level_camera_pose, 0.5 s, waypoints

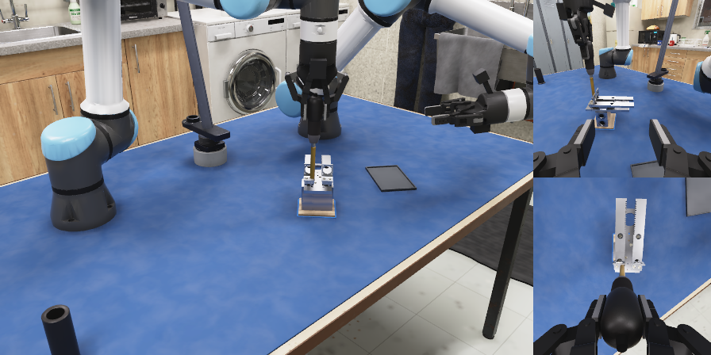R 101 322 1001, -1 100 5, 100 1 -6, 35. L 401 371 1096, -99 14 5, 5 0 100, 60. Camera 592, -1 44 90, 100 1 0
R525580500499600505600501494035 L600593524401514505505500600060

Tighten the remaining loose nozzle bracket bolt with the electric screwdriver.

R525582500500600505600500494000
